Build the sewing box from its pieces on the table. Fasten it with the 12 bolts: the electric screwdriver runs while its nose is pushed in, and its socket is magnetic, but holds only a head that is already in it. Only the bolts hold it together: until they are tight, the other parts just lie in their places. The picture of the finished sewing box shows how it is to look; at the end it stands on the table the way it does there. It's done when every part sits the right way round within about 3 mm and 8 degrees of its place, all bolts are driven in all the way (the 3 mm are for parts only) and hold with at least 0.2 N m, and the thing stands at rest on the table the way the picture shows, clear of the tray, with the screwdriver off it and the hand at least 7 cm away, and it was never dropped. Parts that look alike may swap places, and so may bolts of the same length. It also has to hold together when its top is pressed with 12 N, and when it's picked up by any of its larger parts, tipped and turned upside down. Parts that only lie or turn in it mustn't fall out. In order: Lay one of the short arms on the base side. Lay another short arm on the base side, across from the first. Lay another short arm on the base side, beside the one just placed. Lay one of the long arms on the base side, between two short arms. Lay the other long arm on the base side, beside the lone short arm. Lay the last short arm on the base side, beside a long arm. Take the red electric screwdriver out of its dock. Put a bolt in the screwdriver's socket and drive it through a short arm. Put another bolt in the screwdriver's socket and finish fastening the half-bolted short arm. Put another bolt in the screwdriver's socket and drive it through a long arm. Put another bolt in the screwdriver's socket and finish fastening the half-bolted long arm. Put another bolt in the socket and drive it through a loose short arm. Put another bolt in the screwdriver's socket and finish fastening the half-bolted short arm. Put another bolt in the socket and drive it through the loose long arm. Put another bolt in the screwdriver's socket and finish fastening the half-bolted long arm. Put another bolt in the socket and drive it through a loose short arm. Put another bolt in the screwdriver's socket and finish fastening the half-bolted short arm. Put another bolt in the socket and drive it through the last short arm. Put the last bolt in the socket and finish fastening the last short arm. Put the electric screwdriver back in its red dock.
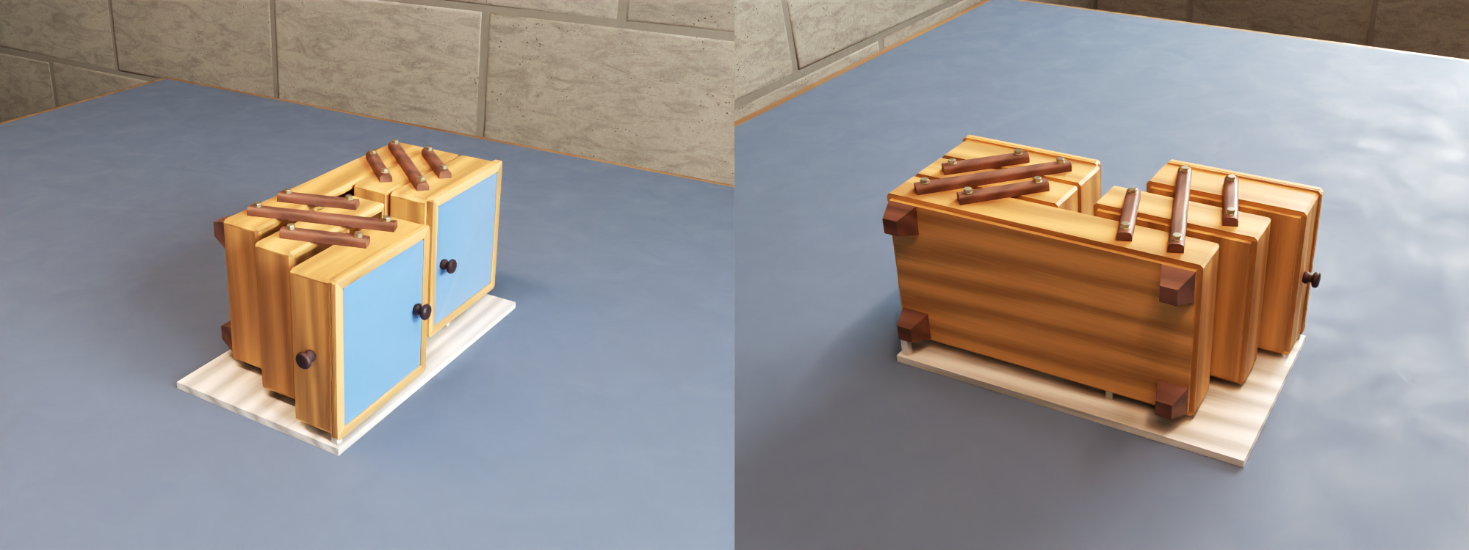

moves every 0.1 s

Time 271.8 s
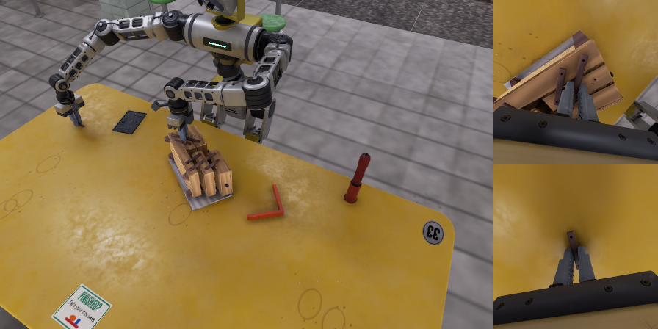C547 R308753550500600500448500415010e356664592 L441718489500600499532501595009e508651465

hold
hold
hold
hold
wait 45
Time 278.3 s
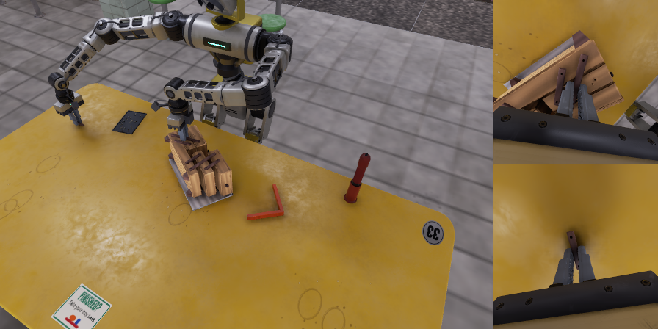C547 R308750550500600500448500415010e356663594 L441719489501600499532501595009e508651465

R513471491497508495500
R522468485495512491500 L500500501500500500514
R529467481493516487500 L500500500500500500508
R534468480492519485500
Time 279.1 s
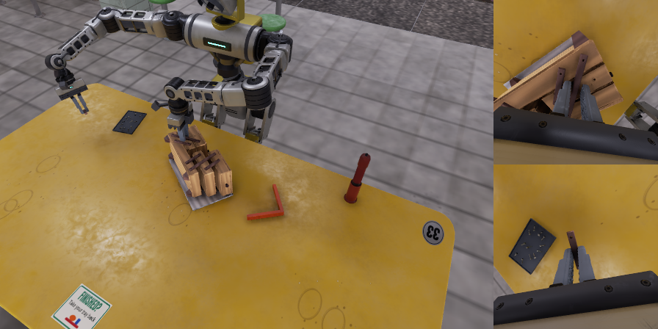C547 R332723535530592475417513446009e358656605 L441718490501600499532501595017e508650465

R537467477496518480500 L498487501501499501500
R535466477497518479500 L496481502502496502500
R535466477498517478500 L492478503505491505500
R536466477499516478500 L487479505508485508500
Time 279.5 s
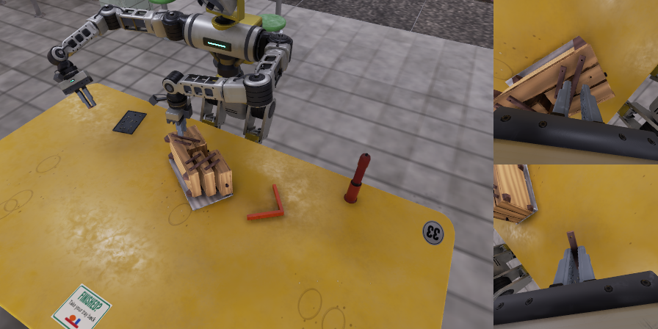C547 R348708525547579461413537469009e358655608 L439711490497600503525498597017e509648465

R536466477499515478500 L482481506510480510500
R536466478500514477500 L479483506512477512500
R535467479501513476500 L477483507514476513500
R536467478502512476500 L477483507515476513500
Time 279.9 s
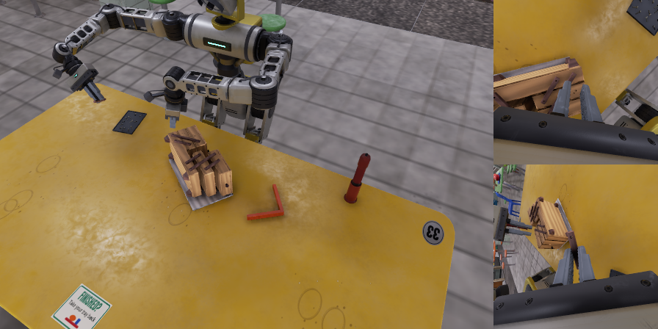C547 R363694515561561450425565486009e359655609 L431703493477596515495483598017e513650464

R535467479502511476500 L477483507516477511500
R532468481502510477500 L477482506518478510500
R524475485502508482500 L478482506520479510500
R517483491501505488500 L478482505521479509500
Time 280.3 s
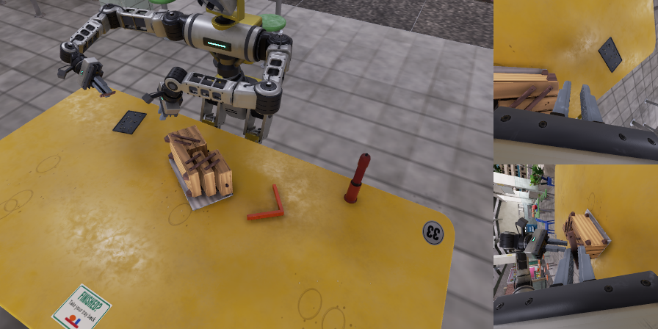C547 R376681507570542442448585499009e359655609 L421696496455585528469456584017e516654463

R509491496500503494500 L478482506522480508500
R503497499500501498500 L478482506523481507500
L479482506524482507500
L480482505525484507500
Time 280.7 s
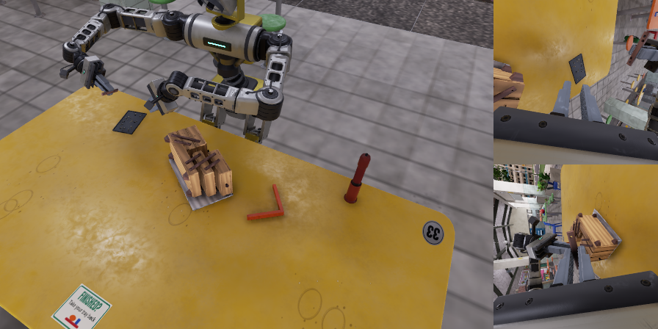C547 R379679506571538440453588500009e359655609 L412688499437568539455428552017e517660463

L480482505526485506500
L480481505527487505500
L479481505528488504500
L479480505528490504500
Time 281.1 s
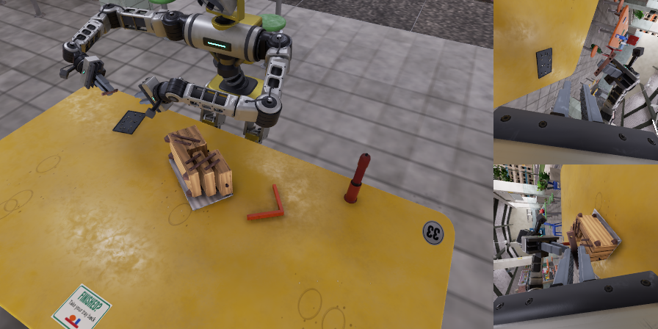C547 R379679506571538440453588500009e359655609 L403680501424545547454412510017e515668464

L481481506527491504500
L483483505526492504500
L486486504520494503500
L490491502513496502500
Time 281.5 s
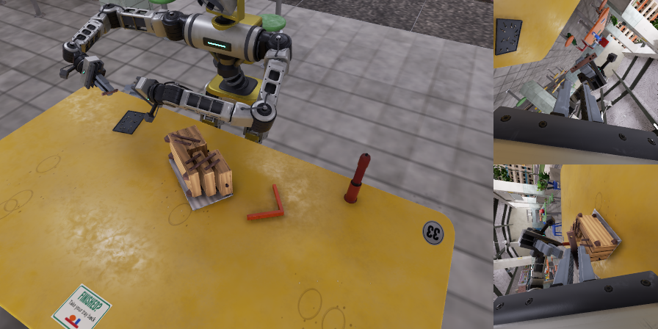C547 R379679506571538440453588500009e359655609 L396673503417523551459413473017e512675467

L495495501507498501500
hold
hold
hold
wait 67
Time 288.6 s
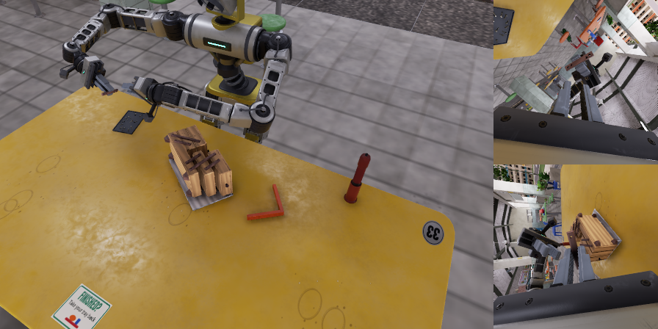C547 R379679506571538440453588500009e359655609 L394671503416519550461414467017e511676468

R501500499 L500500499 B495500505
R504500494500498500500 L504500495500498500500 B482500519
R510499487500496500500 L511499489500496501500 B466499534
R516498482500495500500e494501477 L517498485500495501500 B456498544
